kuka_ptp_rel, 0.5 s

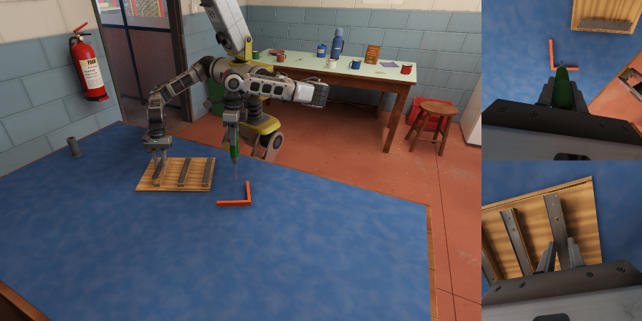R joints 69 14 -74 77 -116 81 15, 527 -5 65, 17 18 -97, 70 -72 -1, 24. L joints 118 68 -100 105 -76 102 -19, 401 339 267, 0 0 -100, -83 -56 0, 28. Torso joints 359. Base. Camera 977 959 734, -59 -60 -55, -71 70 -1

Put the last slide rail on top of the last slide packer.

R: PTP_REL {A1 -1.85, A2 -0.35, A3 -1.09, A4 -1.47, A5 -1.28, A6 -2.44, A7 -0.57}
R: GRIP(0.0)
L: GRIP(0.0)
